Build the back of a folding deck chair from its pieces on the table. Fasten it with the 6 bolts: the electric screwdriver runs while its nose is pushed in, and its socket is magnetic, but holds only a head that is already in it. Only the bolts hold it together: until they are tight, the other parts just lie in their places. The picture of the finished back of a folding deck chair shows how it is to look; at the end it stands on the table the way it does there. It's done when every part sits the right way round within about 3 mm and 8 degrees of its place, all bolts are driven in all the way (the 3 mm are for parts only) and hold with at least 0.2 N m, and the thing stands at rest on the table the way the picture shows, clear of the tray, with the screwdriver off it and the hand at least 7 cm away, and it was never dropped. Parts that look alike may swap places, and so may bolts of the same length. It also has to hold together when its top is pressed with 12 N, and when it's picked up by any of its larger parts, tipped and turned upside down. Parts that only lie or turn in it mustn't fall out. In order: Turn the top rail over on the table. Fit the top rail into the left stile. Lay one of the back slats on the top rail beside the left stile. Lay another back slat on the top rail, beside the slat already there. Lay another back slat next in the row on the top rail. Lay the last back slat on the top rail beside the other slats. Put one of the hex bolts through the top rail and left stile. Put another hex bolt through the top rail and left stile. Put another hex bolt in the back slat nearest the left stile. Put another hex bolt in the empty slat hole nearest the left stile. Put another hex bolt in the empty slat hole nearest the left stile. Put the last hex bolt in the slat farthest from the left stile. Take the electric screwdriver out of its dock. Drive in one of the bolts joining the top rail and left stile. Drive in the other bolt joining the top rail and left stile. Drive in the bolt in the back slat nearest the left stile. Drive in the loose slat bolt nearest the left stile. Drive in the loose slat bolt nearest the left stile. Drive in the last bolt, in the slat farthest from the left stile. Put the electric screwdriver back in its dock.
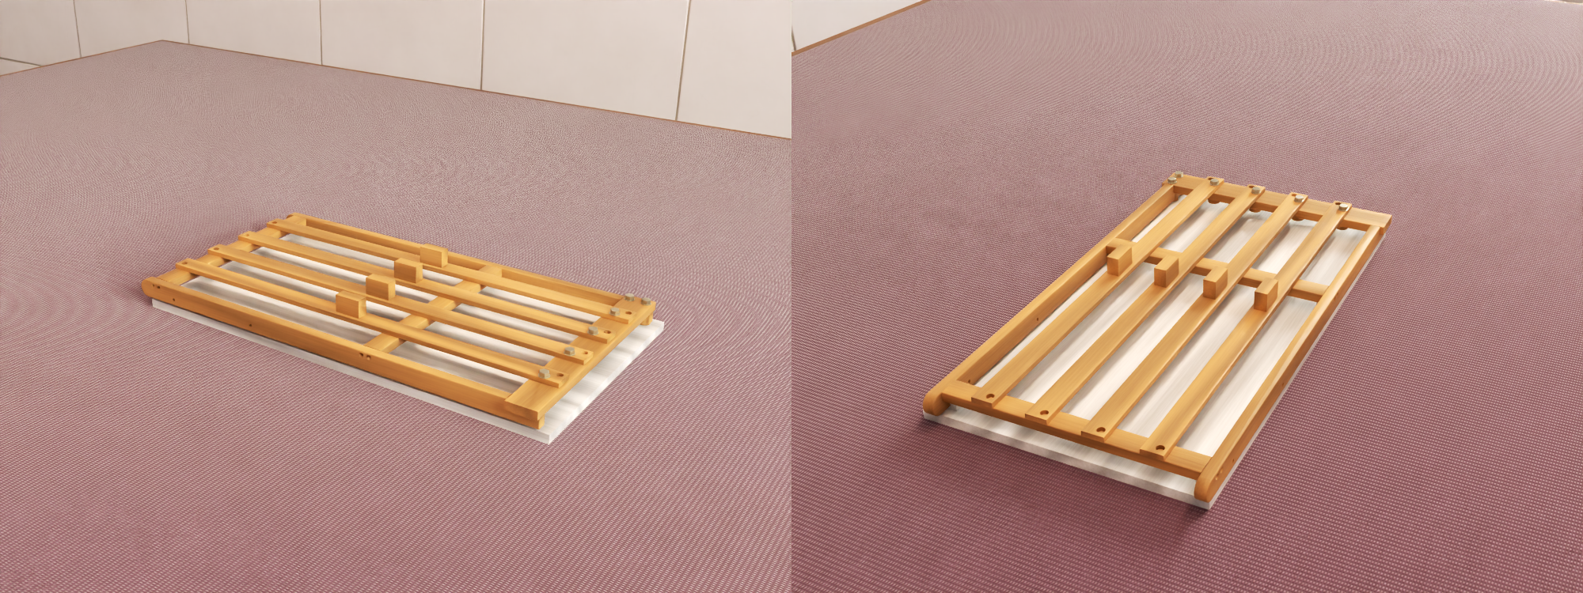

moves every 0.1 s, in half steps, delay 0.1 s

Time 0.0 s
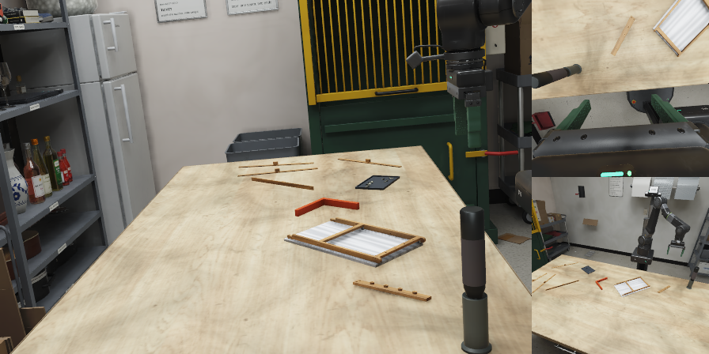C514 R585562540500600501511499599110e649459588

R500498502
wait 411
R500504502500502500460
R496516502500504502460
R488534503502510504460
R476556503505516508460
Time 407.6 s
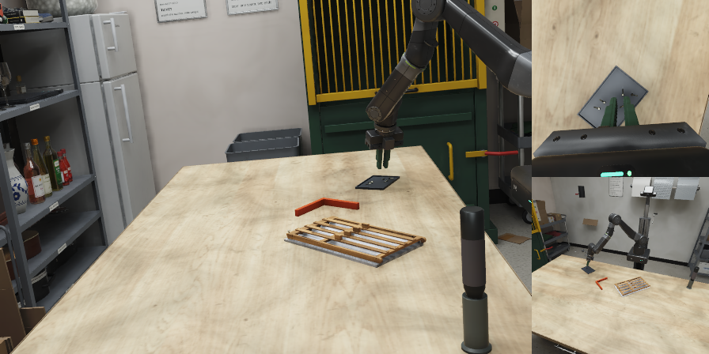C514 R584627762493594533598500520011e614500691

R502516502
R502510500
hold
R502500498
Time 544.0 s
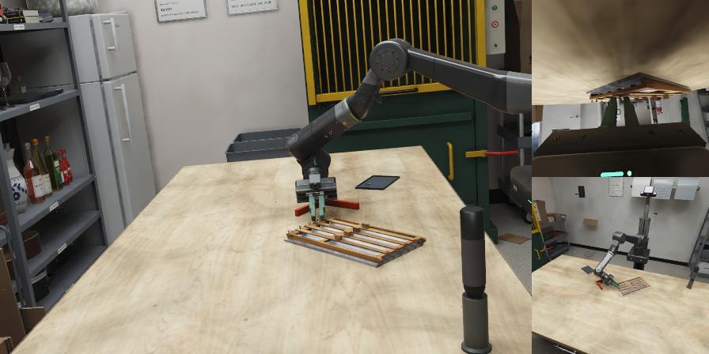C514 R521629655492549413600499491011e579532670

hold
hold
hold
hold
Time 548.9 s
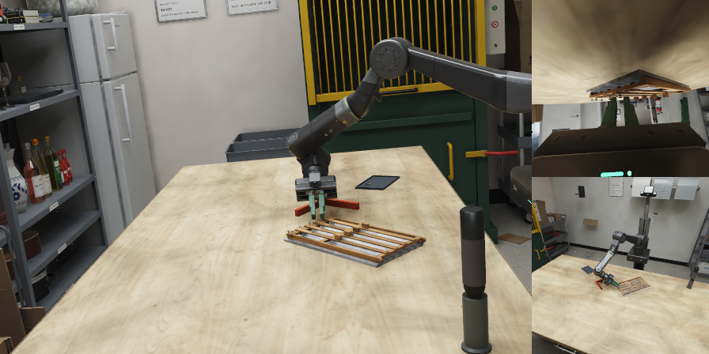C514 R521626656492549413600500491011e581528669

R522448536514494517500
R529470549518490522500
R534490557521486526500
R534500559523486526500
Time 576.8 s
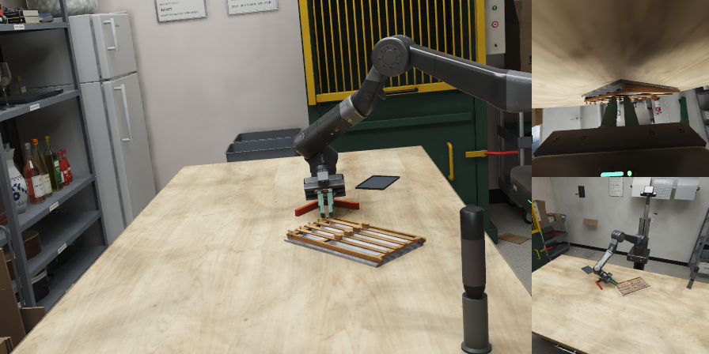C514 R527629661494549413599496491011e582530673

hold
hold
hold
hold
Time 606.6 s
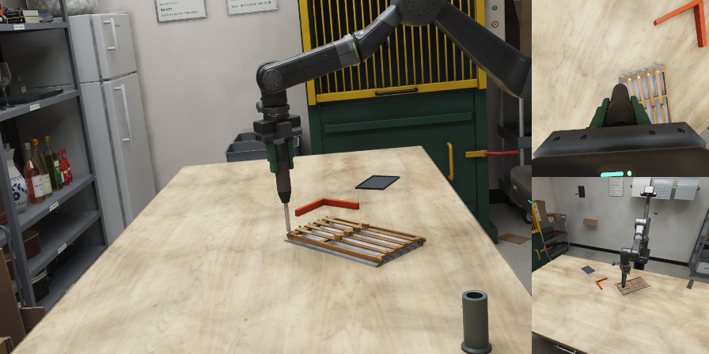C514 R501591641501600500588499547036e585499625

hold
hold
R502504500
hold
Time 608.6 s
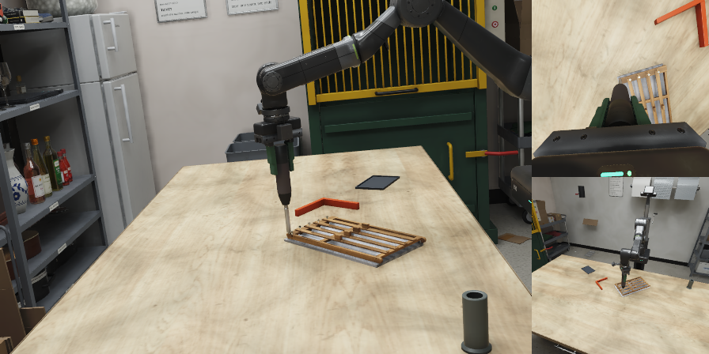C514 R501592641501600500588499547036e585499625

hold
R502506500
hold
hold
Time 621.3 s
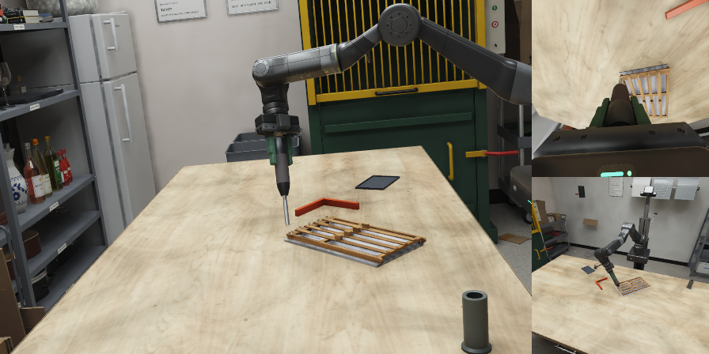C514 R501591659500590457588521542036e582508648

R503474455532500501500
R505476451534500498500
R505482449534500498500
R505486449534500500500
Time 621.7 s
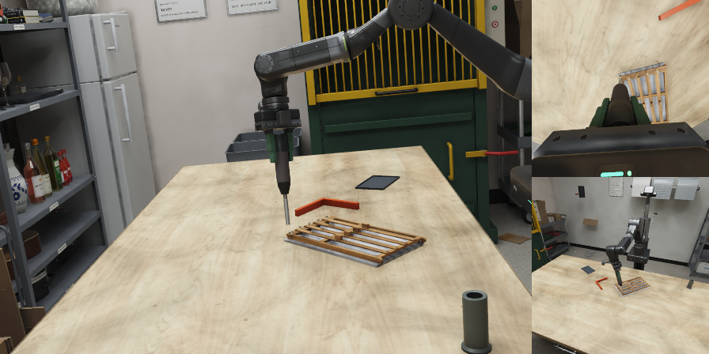C514 R501587651500598478588510546036e585501638

R505490453528500501500
R505496467518500500500
R504500485510502501500
R504502496
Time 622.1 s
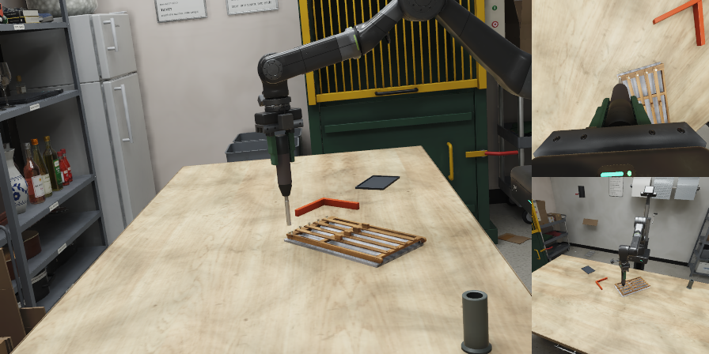C514 R502587642500600498589501546036e587496626

R504500496502500500500
hold
hold
hold
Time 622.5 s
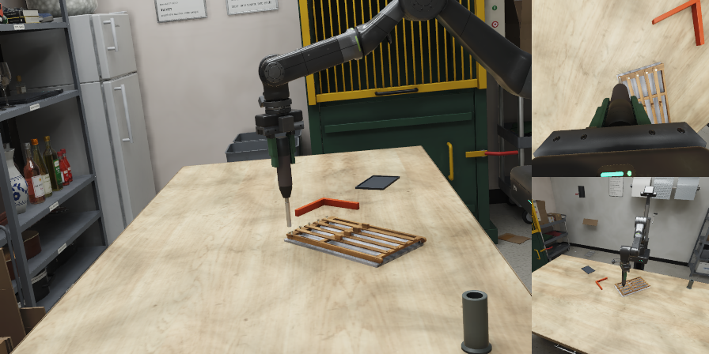C514 R502587641500600499589501546036e587496625

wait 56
R506498495
R507500491
R507502491
R505504493
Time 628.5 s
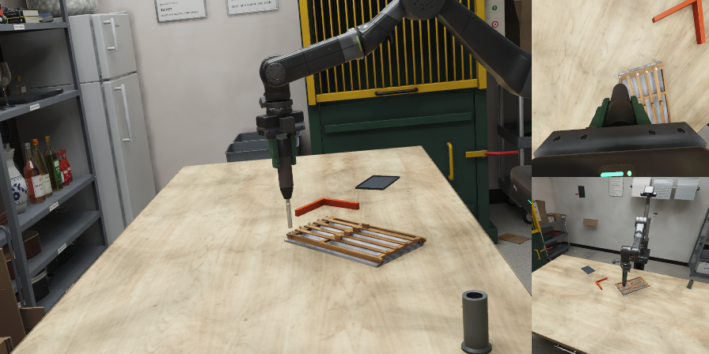C514 R502588640500600499589501546036e588496625

hold
hold
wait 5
R502498500
R502502500
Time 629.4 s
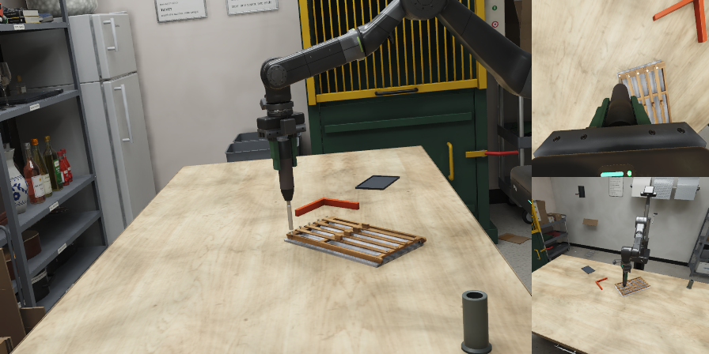C514 R503589640500600499589501546036e588496624

R502506500
R502506500
R502506502
hold
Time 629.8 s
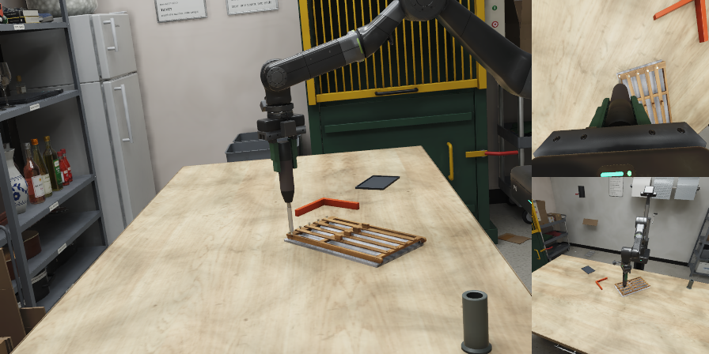C514 R503590639500600498589501546036e587496624

hold
R502504500502500500500
hold
hold
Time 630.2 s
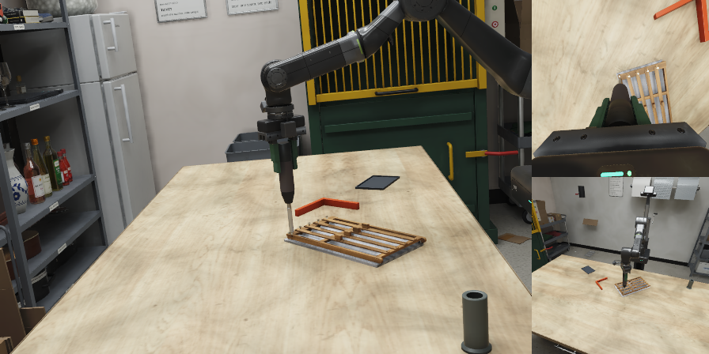C514 R503591640500600498589501546036e587496624

hold
R502504502
R502506502
hold
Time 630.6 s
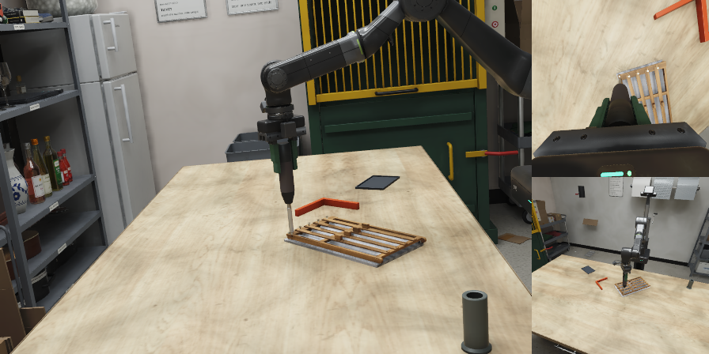C514 R503591639500600498589501546036e587497624

R502506502
hold
hold
R502506500
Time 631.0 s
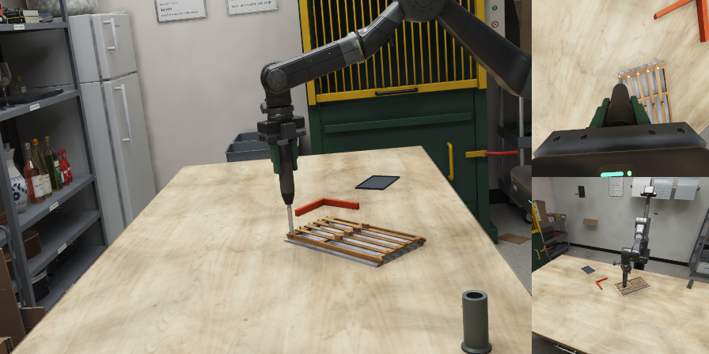C514 R503591640500600498589501546036e587497624

hold
hold
R502506502
hold
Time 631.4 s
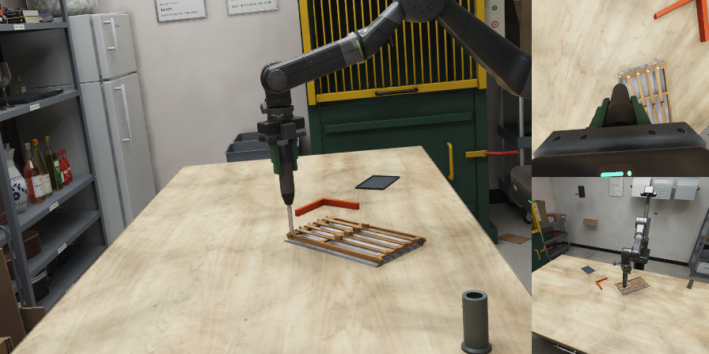C514 R503592639500600499589501546036e587497624

R502506502
hold
R502508502
hold
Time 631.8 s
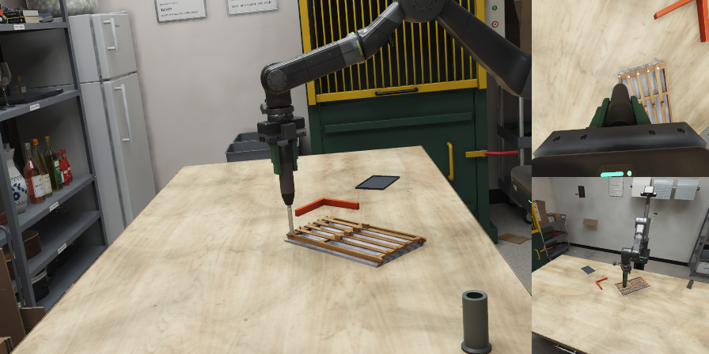C514 R503592639500600498589501546036e587497624

hold
hold
hold
hold
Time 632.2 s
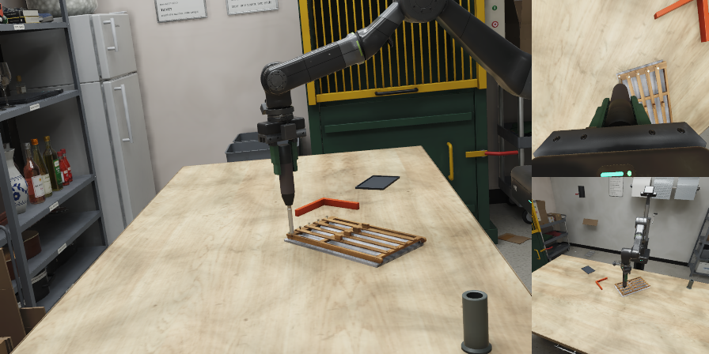C514 R503592640500600498589501546036e587497624

hold
R502506500
hold
hold
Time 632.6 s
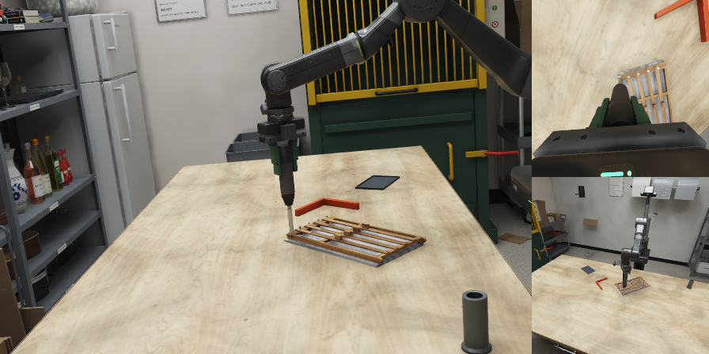C514 R503592639500600498589501546036e587497624

R502506502
hold
R502508502
hold
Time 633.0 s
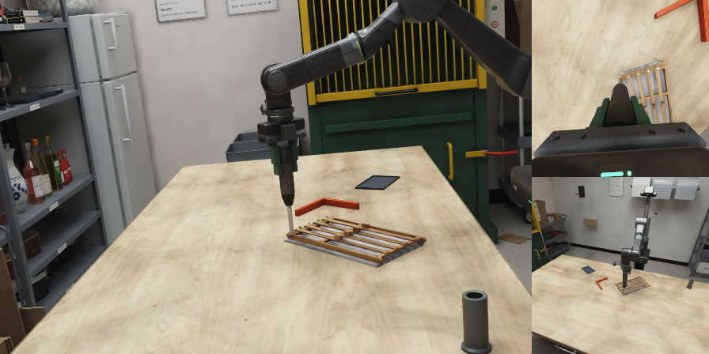C514 R503592639500600498589501546036e586497624

hold
hold
hold
hold
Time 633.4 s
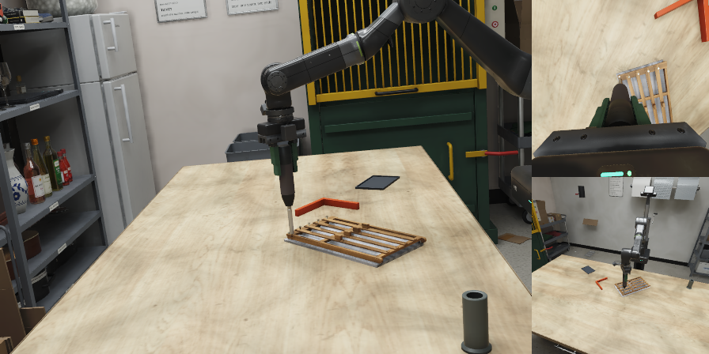C514 R503592639500600498589501546036e586497624

hold
hold
hold
hold
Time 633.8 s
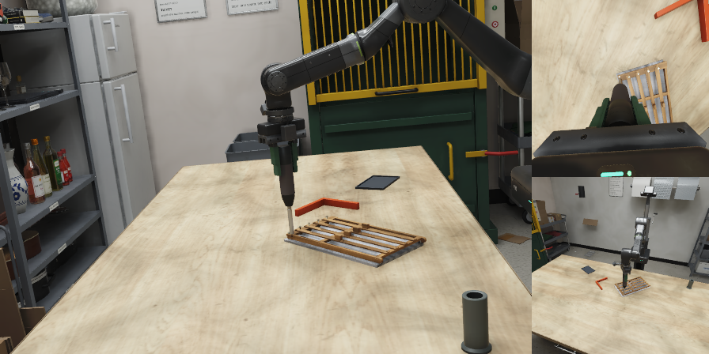C514 R503593639500600498589501546036e586497624

hold
R502506502
hold
hold
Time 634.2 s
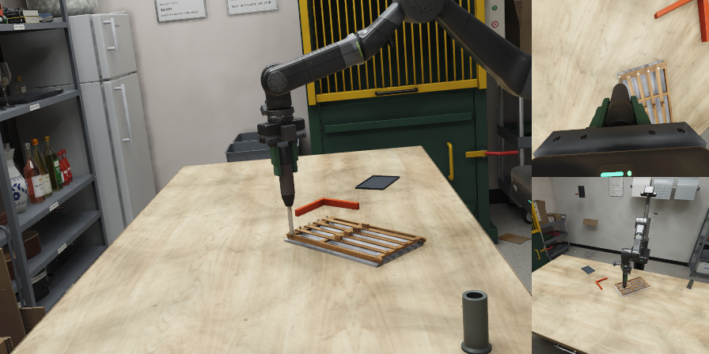C514 R503593639500600498589501546036e586497624

R502506500
hold
R502506502
hold
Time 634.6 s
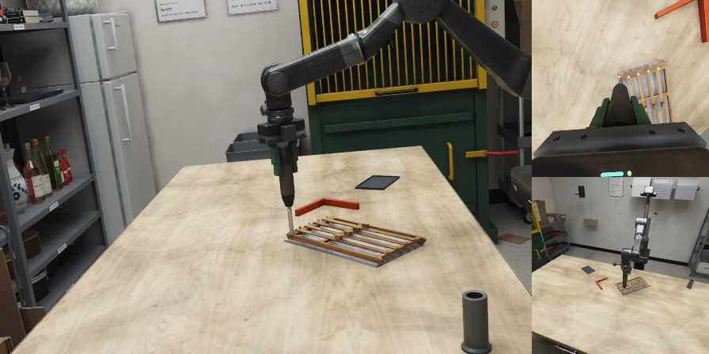C514 R503593639500600499589500546036e586497624

hold
hold
hold
hold
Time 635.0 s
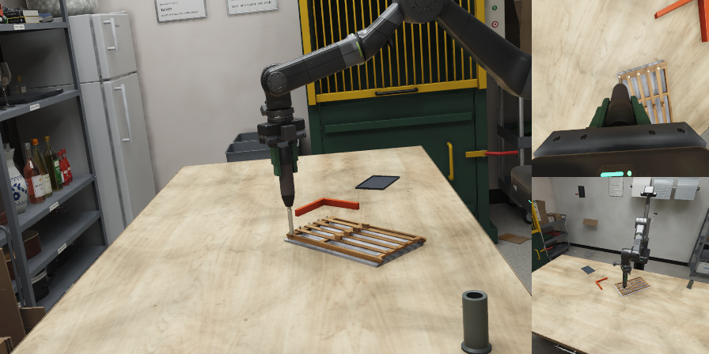C514 R503593639500600498589501546036e586497624

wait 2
R502500502
R502494504
R503494510496500500500
R502498520488500501500
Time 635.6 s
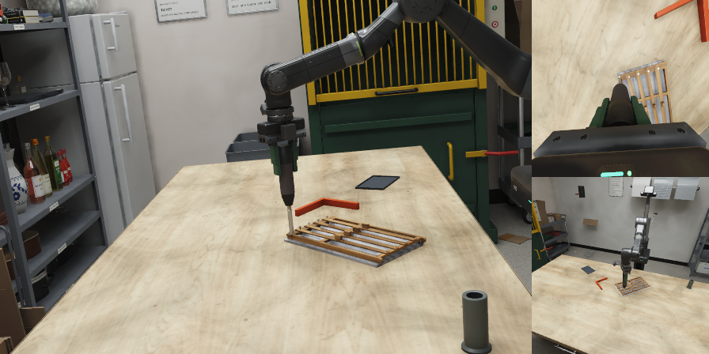C514 R503592640500600498589501546036e587497624

R504502536478500500500
R503504548470500501500
R504508554466500502500
R504510556466500502500
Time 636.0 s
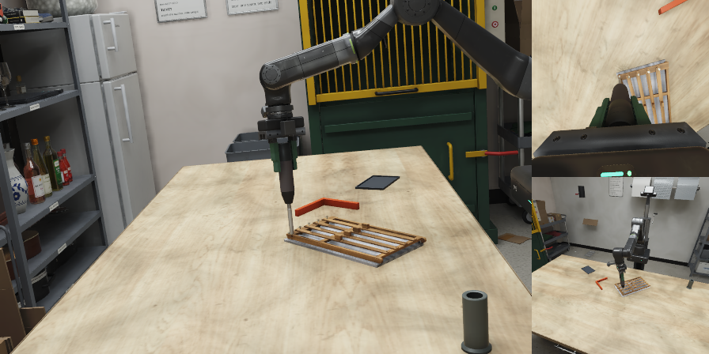C514 R503593648500597476588511545036e585501638

R503512552468502501500
R503512546472502501500
R501504532482500500500
R500494516490500501500
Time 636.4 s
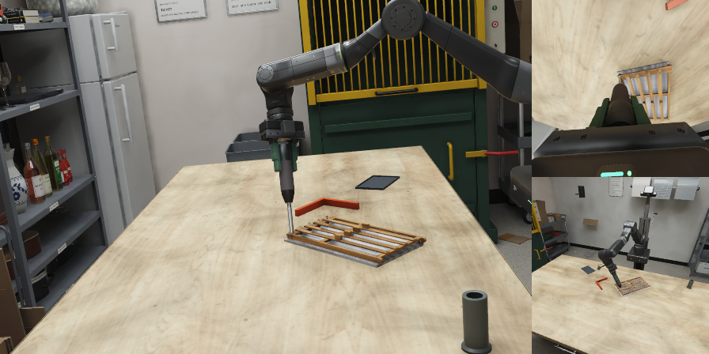C514 R503596659499589453589522541036e582509650

R502482504
R504478502498500500500
R502482500
R500488500
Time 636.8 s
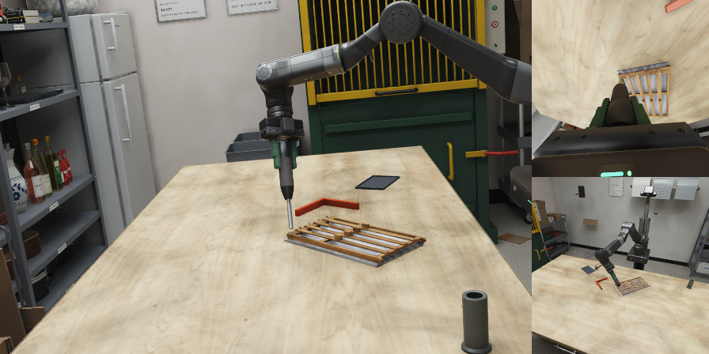C514 R503593660499587451588523540036e583509651

R500492498
hold
hold
hold
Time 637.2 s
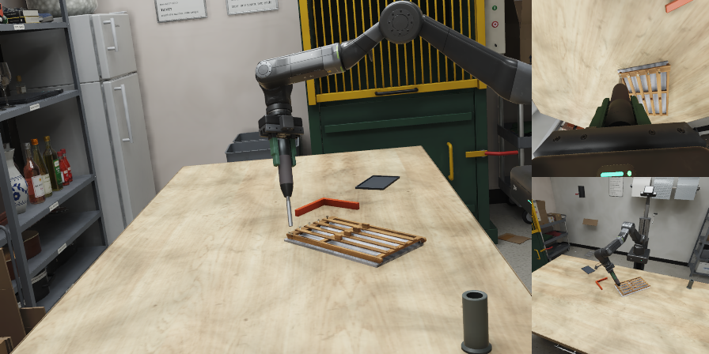C514 R503592660499587451589523540036e583509651

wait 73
R502494496502500502500
R503490486508500501500
R503482474516500500500
R502478462526500499500
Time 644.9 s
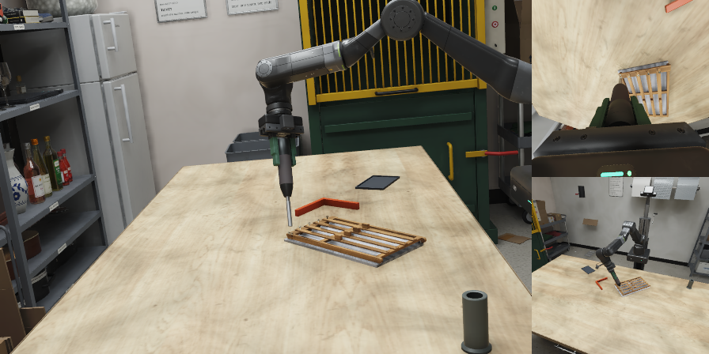C514 R503591657499590457588521542036e584505647

R502476458532500499500
R508478463534500500500
R515480470534500500500
R520480478532500499500
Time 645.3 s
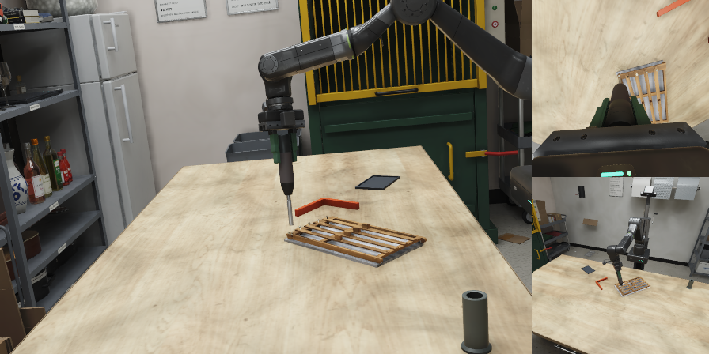C514 R504587650499598482589509545036e588496634

R519484486528500499500
R515492490520500500500
R511498493512500499500
R508500497508500499500
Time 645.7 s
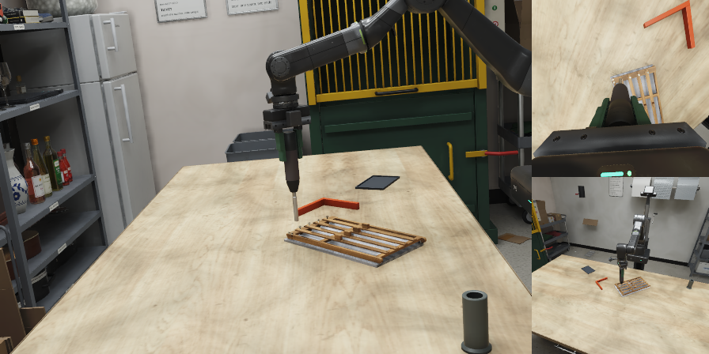C514 R507586647500600498589501546036e591492628

hold
hold
R502496500
hold
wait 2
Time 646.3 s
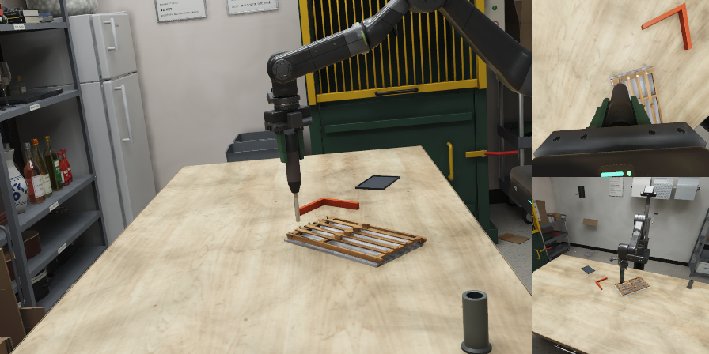C514 R508587647500600499589500546036e591492628

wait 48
R502496498
R503500494
R505504491
R505506491
R505504493
